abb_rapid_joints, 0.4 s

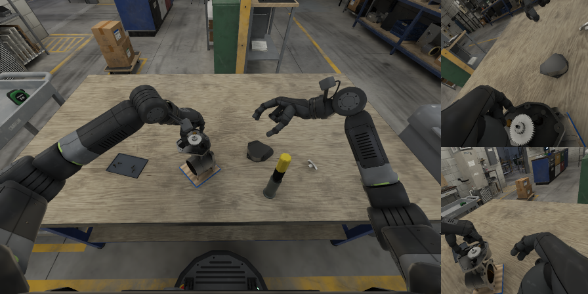R joints 36 34 -15 99 83 -76 25, 485 -135 1021, -27 72 -64, 94 34 0, 66, tips 15 6 124, 24 87 125, 6 87 125, -10 40 66, -22 39 60. L joints 59 37 -59 105 56 -70 21, 500 92 947, 0 -2 -100, -80 61 -1, 37, tips 15 -11 124, 15 -83 126, 6 -44 74, -10 -40 66, -21 -39 58. Torso joints 324. Base. Head 0 50. Camera 79 0 1410, 63 0 -78, 0 -100 0
T_ROB_R: MoveAbsJ [35.7,33.6,-14.9,98.8,82.7,-76.0,25.1], vmax, fine, tool0;
T_ROB_R: g_MoveTo 66.2;
T_ROB_R: Set_thumb [15.0,5.7,124.1];
T_ROB_R: Set_index [24.0,86.7,125.4];
T_ROB_R: Set_middle [6.2,87.1,124.9];
T_ROB_R: Set_ring [-9.9,40.2,66.0];
T_ROB_R: Set_little [-21.5,38.9,59.7];
T_ROB_L: MoveAbsJ [58.9,37.4,-58.6,104.6,55.6,-69.5,20.7], vmax, fine, tool0;
T_ROB_L: g_MoveTo 37.0;
T_ROB_L: Set_thumb [14.9,-11.1,124.4];
T_ROB_L: Set_index [15.0,-82.5,125.6];
T_ROB_L: Set_middle [6.0,-43.7,74.0];
T_ROB_L: Set_ring [-9.9,-39.9,66.1];
T_ROB_L: Set_little [-21.4,-39.2,58.5];
Set_torso [324.3];
Set_base [0.0,0.0,0.0];
Set_head [0.0,49.9];

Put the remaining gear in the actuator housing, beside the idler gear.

T_ROB_R: Set_thumb [15.0,5.8,124.1];
T_ROB_R: Set_index [23.9,86.4,125.4];
T_ROB_R: Set_middle [6.1,86.4,124.9];
T_ROB_R: Set_ring [-9.9,40.1,65.7];
T_ROB_R: Set_little [-21.3,39.0,59.1];
T_ROB_L: MoveAbsJ [62.4,37.0,-57.0,105.5,58.4,-73.6,21.4], vmax, fine, tool0;
T_ROB_L: Set_thumb [15.0,-10.4,124.5];
T_ROB_L: Set_index [14.9,-83.0,125.7];
T_ROB_L: Set_middle [6.1,-43.7,74.1];
T_ROB_L: Set_ring [-9.9,-40.0,65.5];
T_ROB_L: Set_little [-21.4,-39.3,59.2];
